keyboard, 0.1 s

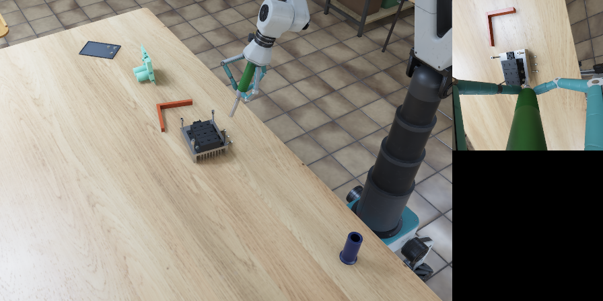R 50 954 1151, -32 94 -9, 91 28 -30, 23, tips 0 -17 165, 14 10 165, -16 10 166. Base. Camera 1141, 1 72 69, 100 -1 0

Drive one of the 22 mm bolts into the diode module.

> d1 f9 w13 i1 q4 j3 x15
